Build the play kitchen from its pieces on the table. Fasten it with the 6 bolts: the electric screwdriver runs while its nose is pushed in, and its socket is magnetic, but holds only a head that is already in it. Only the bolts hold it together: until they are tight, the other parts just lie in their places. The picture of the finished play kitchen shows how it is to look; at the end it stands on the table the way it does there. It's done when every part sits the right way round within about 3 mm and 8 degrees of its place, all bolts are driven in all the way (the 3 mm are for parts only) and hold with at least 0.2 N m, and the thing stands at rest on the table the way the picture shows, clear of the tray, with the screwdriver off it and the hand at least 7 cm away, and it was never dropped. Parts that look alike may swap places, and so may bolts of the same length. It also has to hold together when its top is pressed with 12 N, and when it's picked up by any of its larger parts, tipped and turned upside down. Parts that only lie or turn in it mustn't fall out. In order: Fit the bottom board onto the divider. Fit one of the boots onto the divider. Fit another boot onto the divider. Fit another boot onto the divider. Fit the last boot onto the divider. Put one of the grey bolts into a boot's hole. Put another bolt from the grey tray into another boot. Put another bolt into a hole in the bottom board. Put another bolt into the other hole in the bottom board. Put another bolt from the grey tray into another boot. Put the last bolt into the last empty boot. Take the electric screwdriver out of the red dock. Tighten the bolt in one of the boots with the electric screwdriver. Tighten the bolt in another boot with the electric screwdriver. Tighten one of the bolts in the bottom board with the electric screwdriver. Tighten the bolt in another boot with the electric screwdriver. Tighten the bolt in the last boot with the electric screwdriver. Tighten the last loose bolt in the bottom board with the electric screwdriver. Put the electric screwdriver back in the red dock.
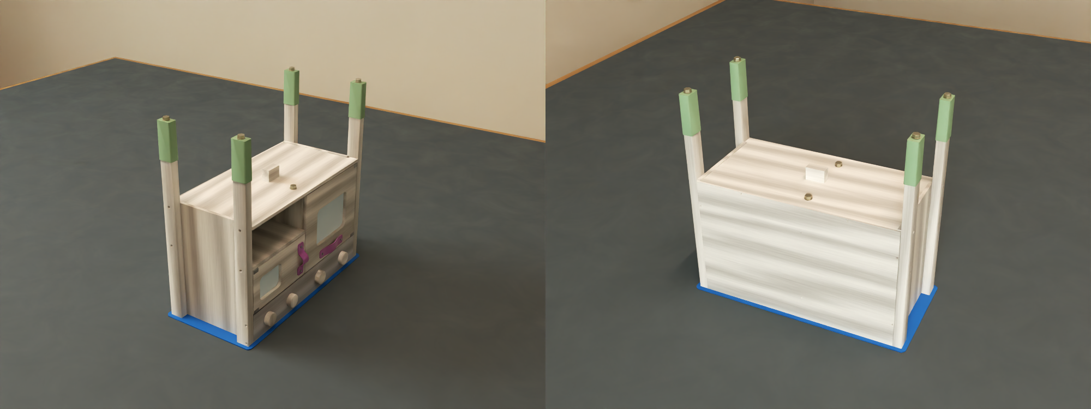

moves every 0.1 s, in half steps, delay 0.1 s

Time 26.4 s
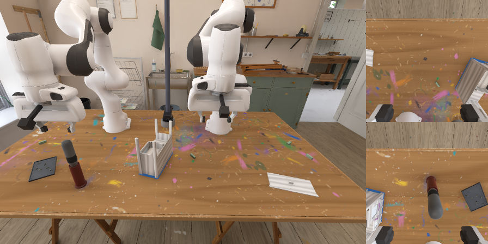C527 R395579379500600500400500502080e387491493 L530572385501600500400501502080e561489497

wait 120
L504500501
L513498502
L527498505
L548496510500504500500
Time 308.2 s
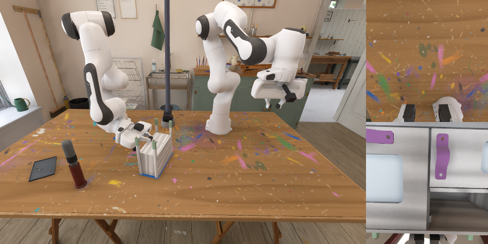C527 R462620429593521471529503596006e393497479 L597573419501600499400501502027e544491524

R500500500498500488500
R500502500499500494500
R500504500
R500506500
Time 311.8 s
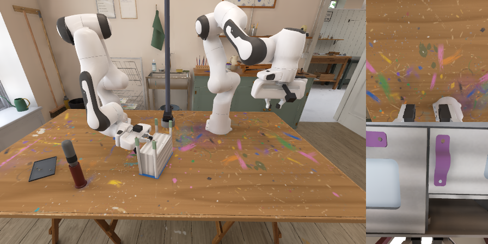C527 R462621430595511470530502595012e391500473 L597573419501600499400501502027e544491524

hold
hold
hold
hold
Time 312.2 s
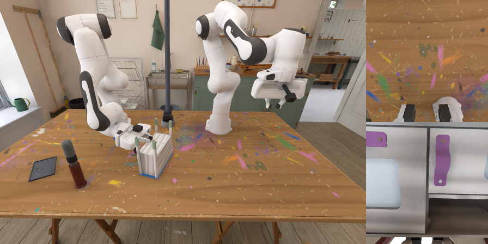C527 R462621430595511470530502595012e391500473 L597573419501600499400501502027e544491524

hold
hold
hold
hold
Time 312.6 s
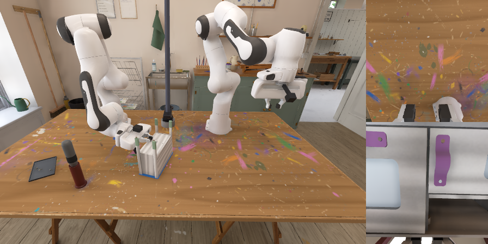C527 R462621430595511470530502595012e391500473 L597573419501600499400501502027e544491524

hold
hold
hold
hold
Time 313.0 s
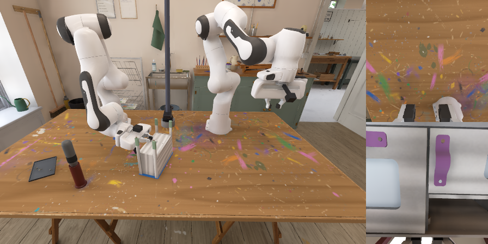C527 R462621430595511470530502595012e391500473 L597573419501600499400501502027e544491524

hold
hold
hold
hold
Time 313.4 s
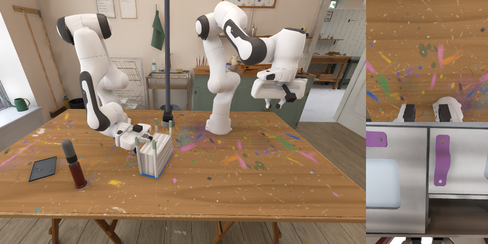C527 R462621430595511470530502595012e391500473 L597573419501600499400501502027e544491524

hold
R498498500
R490488502
R486470500
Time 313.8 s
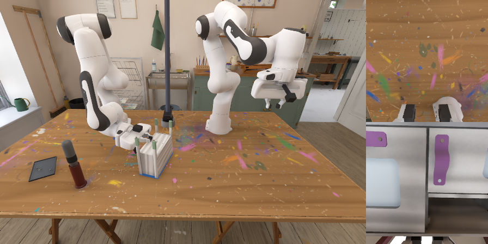C527 R462620430595512470530502595012e391500473 L597573419501600499400501502027e544491524

R484446501498498502500
R476428502497494505500
R453420496495492507500
R434422491492488510500
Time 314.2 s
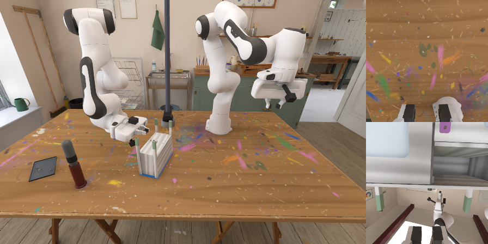C527 R457608430595513472527504596012e392493488 L597573419501600499400501502027e544491524

R421430489488482514500
R419442490487478517503
R417454488485478519500
R419466488483476521496
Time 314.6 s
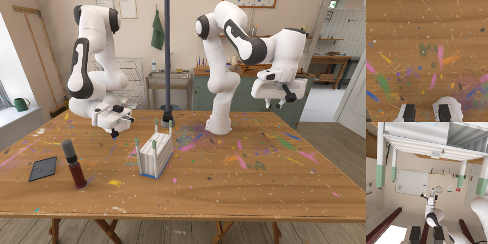C527 R440594428596522483514514598015e392488510 L597573419500600499400500502027e544491524

R417476488483474521500
R417484490483474521500
R415494490484476523500
R417500490482476523500
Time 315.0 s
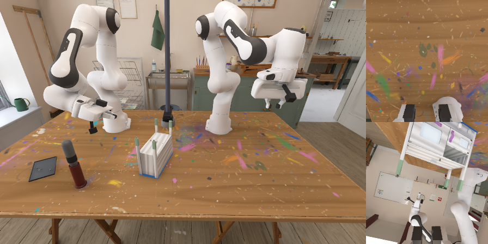C527 R422589426593536496493527596011e390488515 L597573419501600499400501502027e544491524

R419504488484474523500
R419504488484474523500
R419504488484474523500
R421504487484474523500
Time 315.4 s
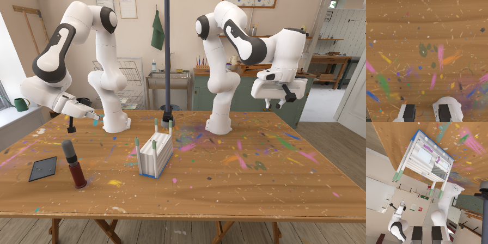C527 R405589424585552507471536589011e387488512 L597573419501600499400501502027e544491524

R419508488484476523500
R419510488484476523500
R419514490486474523500
R423520489486474523500
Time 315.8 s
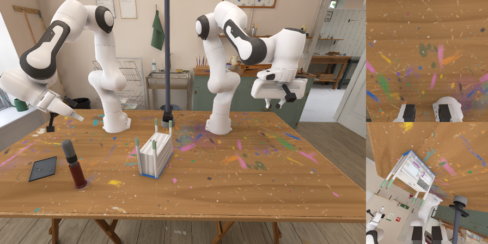C527 R388590422573566514449539577011e385488509 L597573419501600499400501502027e544491524

R423530487486474523500
R425538489486472525500
R427544488486472525500
R429544488488474524500
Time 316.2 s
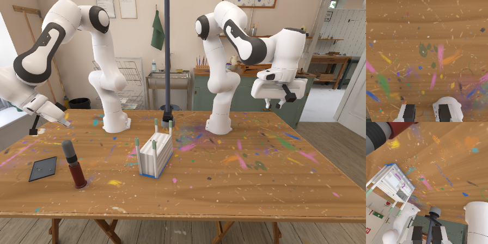C527 R372596420557579520429536560011e381489503 L597573419501600499400501502027e544491524

R432548491488474522500
R434548491488472522500
R436550493488472524500
R438552492488472524500
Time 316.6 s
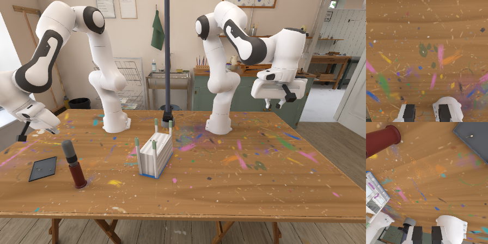C527 R358606418540589522414528542011e378490497 L597573419501600499400501502027e544491524

R440556494490470524500
R440560494490470524500
R438566492492472522500
R436570491492472522500
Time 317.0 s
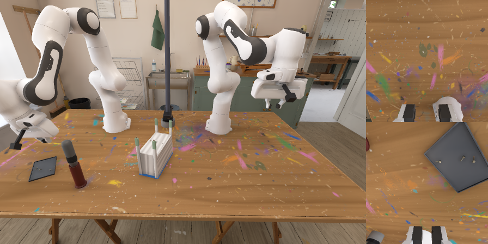C527 R345618416519596522403515520011e374492491 L597573419501600499400501502027e544491524

R434578491493474519500
R436582491494478515500
R442584494496484511500
R455578496497490509500
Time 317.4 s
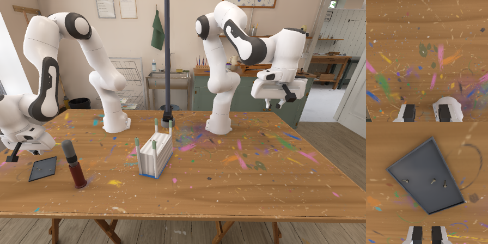C527 R332634415504598520400504503011e367498480 L597573419501600499400501502027e544491524

R469568497499494506500
R481554497
R491540497
R498526498498500500500
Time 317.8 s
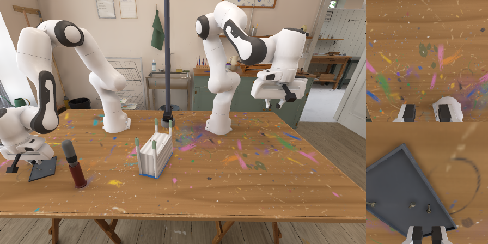C527 R326646414500598520400501499011e361506471 L597573419501600499400501502027e544491524

R500512500
hold
hold
hold
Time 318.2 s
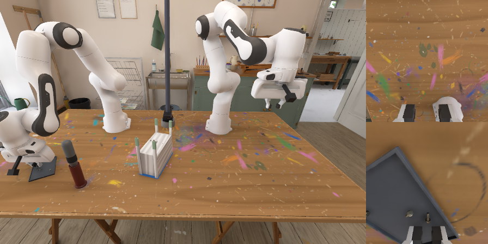C527 R326649414500598519400500499011e360508469 L597573419501600499400501502027e544491524

hold
hold
hold
hold
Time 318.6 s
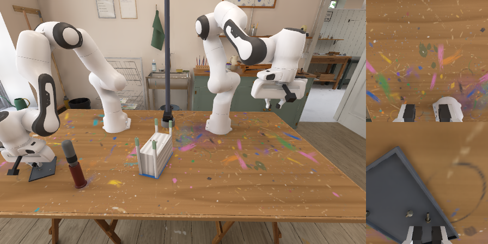C527 R326649414500598519400500499011e360508469 L597573419501600499400501502027e544491524

hold
hold
hold
hold
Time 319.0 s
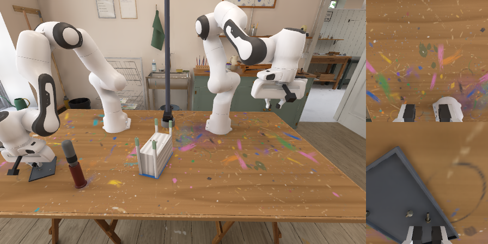C527 R326649414500598519400500499011e360508469 L597573419501600499400501502027e544491524

hold
hold
hold
hold
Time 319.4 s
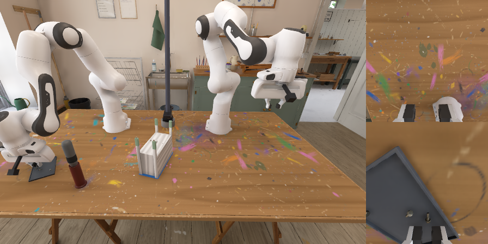C527 R326649414500598519400500499011e360508469 L597573419501600499400501502027e544491524

R498502500
R498504500
R496506501
R498506500
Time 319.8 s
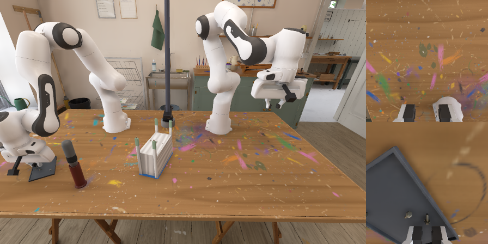C527 R325649414500598519400500499011e359508469 L597573419501600499400501502027e544491524

R498508502
R500506500
R500506500
hold
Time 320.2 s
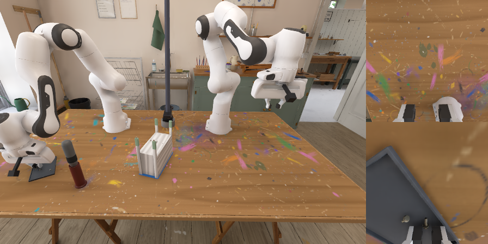C527 R325650414500598519400500499011e359509468 L597573419501600499400501502027e544491524

R500504500
R500502500500502500489
hold
hold
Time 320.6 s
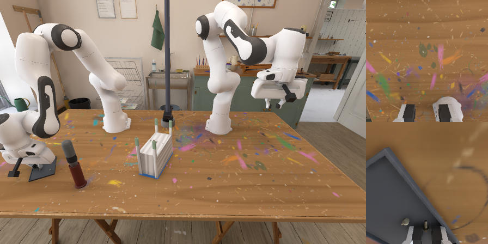C527 R325651414500598519400500500006e359510467 L597573419501600499400501502027e544491524

hold
hold
hold
hold
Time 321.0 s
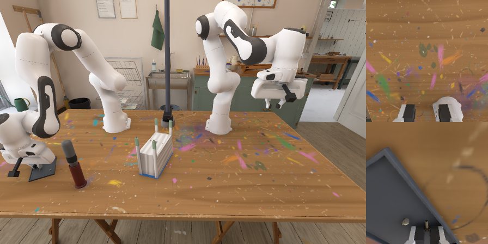C527 R325651414500598519400500500006e359510467 L597573419501600499400501502027e544491524

hold
hold
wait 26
R500498500
R500488500
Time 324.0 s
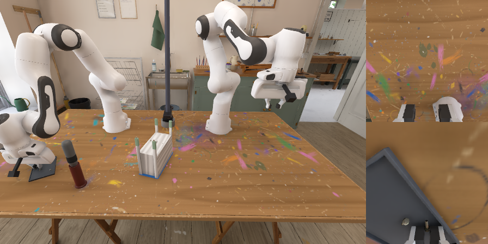C527 R325651414500598519400500500006e359510467 L597573419501600499400501502027e544491524

R500474500
R500450498500498500500
R498432498
R500412498500494500500
